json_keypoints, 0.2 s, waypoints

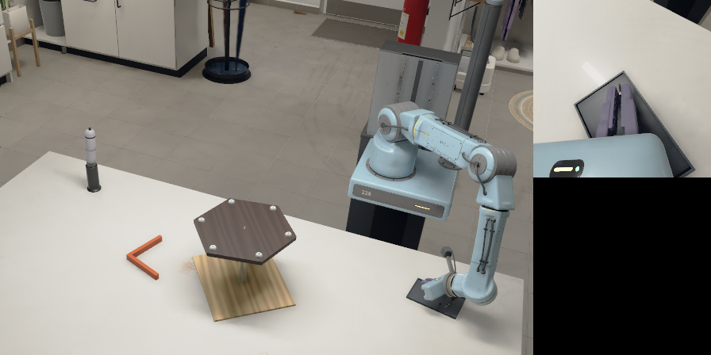R 404 206 26, -49 -66 -58, -80 59 0, 6. Base. Camera 1855 178 1266, -79 -27 -56, -36 93 6
{"arm": {"points": [462.4, 284.5, 95.5, 414.3, 198.1, 26.3, 393.5, 213.5, 26.4]}, "base": [0.0, 0.0, 0.000]}

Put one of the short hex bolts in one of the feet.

{"arm": {"points": [471.4, 231.9, 149.0, 436.8, 150.4, 67.4, 419.3, 160.0, 67.7]}, "base": [0.1, 0.5, -0.001]}
